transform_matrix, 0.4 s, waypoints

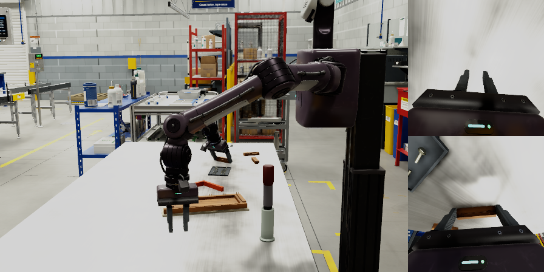R 444 -624 779, -29 -41 -87, 81 -58 0, 91. L 520 482 856, 0 0 -100, 97 26 0, 31. Base. Camera 344 1623 1336, 9 -98 -19, -100 -9 -1
right matrix: 0.507 0.812 -0.288 0.444 0.703 -0.583 -0.407 -0.624 -0.499 0.004 -0.867 0.779; gripper: 0.091
left matrix: -0.261 0.965 -0.002 0.520 0.965 0.261 0.002 0.482 0.002 -0.001 -1.000 0.856; gripper: 0.031
base: 0.000 0.000 0.000

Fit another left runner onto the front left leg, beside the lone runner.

right matrix: 0.554 0.799 -0.234 0.440 0.711 -0.601 -0.365 -0.607 -0.432 0.036 -0.901 0.798; gripper: 0.081
left matrix: -0.261 0.965 0.002 0.520 0.965 0.261 0.002 0.482 0.001 0.002 -1.000 0.856
base: 0.000 -0.001 0.000
